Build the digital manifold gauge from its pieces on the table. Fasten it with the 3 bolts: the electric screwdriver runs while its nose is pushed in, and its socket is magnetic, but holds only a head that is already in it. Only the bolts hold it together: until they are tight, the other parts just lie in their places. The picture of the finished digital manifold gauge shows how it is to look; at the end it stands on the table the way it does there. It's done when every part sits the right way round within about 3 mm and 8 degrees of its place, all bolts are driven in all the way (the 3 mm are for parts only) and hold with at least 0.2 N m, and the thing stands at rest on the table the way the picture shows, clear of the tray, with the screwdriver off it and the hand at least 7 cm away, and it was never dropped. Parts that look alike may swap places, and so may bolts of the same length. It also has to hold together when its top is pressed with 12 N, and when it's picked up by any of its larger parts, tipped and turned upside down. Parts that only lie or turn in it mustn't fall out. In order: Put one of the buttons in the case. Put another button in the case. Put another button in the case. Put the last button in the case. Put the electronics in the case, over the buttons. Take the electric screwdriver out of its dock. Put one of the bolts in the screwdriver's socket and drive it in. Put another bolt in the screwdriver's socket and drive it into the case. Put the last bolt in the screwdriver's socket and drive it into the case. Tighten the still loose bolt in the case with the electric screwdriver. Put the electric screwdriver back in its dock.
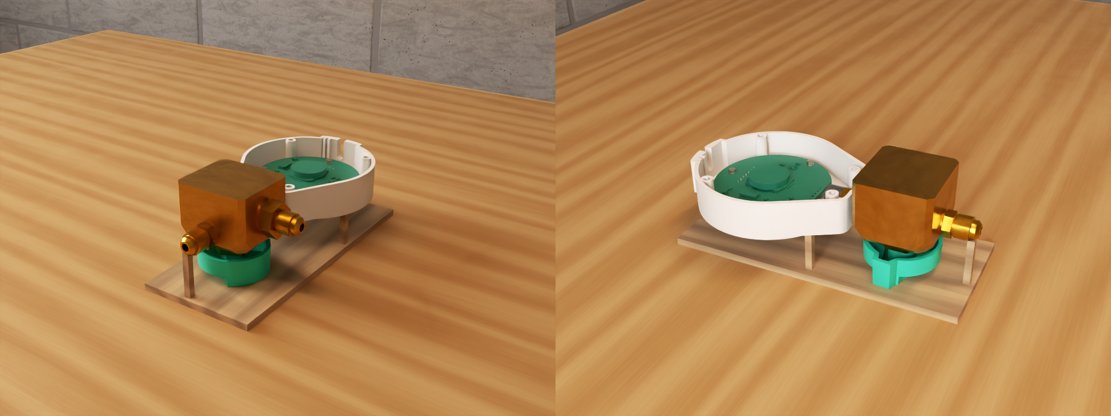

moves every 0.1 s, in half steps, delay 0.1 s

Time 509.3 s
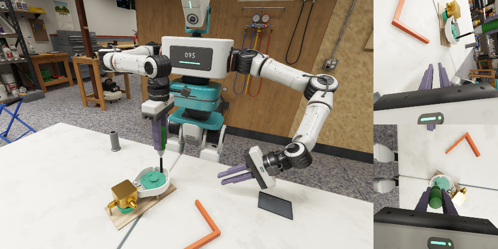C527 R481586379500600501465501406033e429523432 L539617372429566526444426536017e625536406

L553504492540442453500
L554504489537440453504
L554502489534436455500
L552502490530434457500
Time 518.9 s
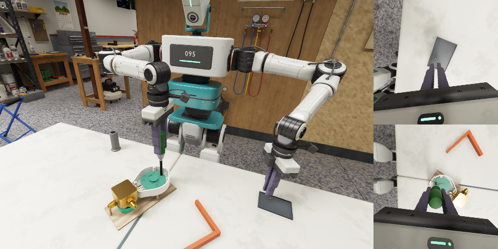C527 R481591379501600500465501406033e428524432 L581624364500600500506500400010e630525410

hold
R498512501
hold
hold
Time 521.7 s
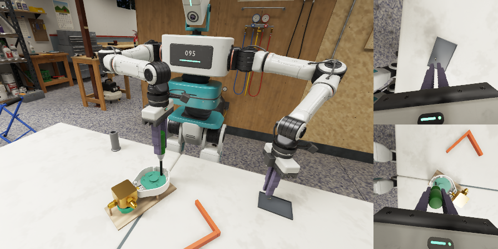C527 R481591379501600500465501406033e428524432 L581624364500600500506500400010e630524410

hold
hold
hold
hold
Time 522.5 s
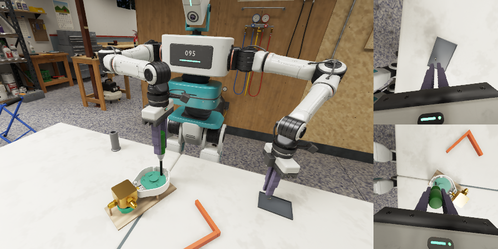C527 R481591379501600500465501406033e428524432 L581624364500600500506500400010e630524410

hold
hold
hold
hold
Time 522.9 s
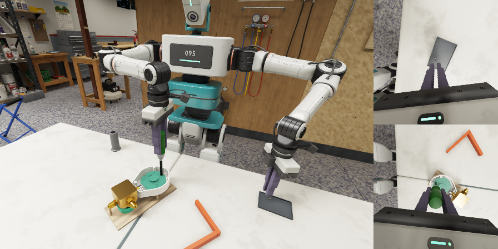C527 R481591379501600500465501406033e428524432 L581624364500600500506500400010e630524410

hold
hold
hold
hold
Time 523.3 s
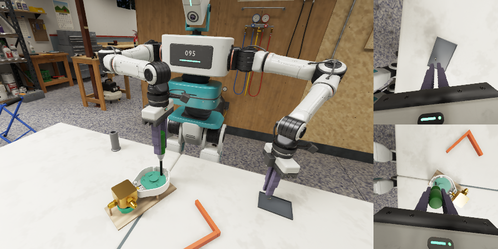C527 R481591379501600500465501406033e428524432 L581624364500600500506500400010e630524410

hold
hold
hold
hold
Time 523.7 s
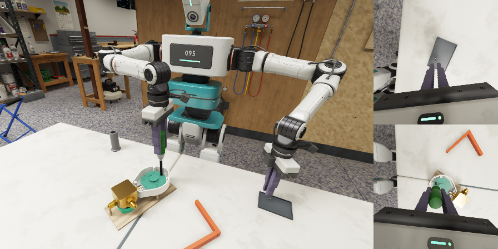C527 R481591379501600500465501406033e428524432 L581624364500600500506500400010e630524410

hold
hold
hold
hold
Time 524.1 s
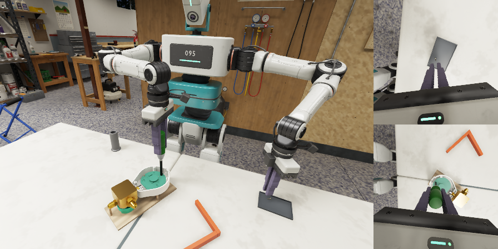C527 R481591379501600500465501406033e428524432 L581624364500600500506500400010e630524410

hold
hold
hold
hold
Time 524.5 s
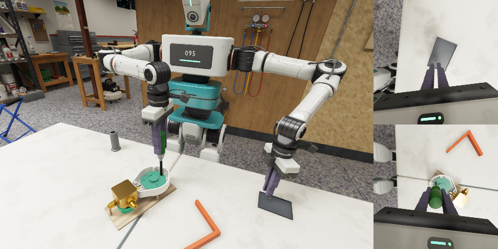C527 R481591379501600500465501406033e428524432 L581624364500600500506500400010e630524410

R498510501 L499504498
R498508501 L499510498
R500502500 L502516499500498500500
R501494502 L503522498499496498500
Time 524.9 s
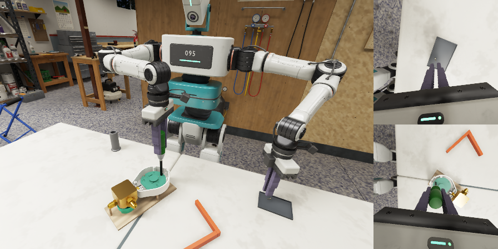C527 R481591379501600500465501406033e428523432 L581625364500600500506500400010e630524410

R501480502 L502526496499496498500
R500462504 L502528499500496500500
R499446503 L503524501
R499448503 L501520502
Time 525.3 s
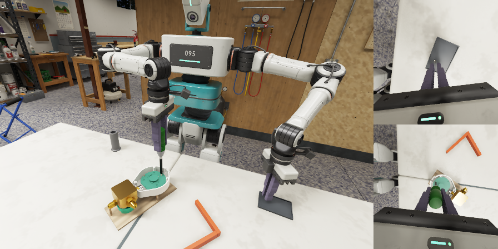C527 R481588379500600501465501406033e428521432 L581629363501600500509500400010e629526408

R497456499 L500514500
R499468498
R499482498 L499504498
R500494500
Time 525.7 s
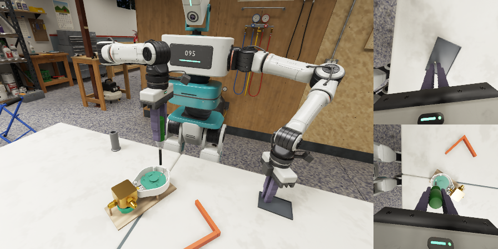C527 R481577379500600501465501406033e428516432 L581633364501600500510500400010e628527408

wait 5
L500504500
L500504500500498500503
L500504500500498500503
L500504500500500500503
